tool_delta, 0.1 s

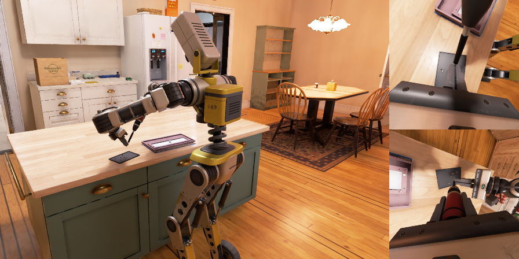R -315 414 1507, -37 82 -45, -30 -56 -77, 35. L -382 538 1426, 34 84 42, 77 1 -64, 2. Base. Camera 620, 1 30 95, 100 -2 0

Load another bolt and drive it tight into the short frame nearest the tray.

R500501499500500502465 L503500499500500500499 B500500500
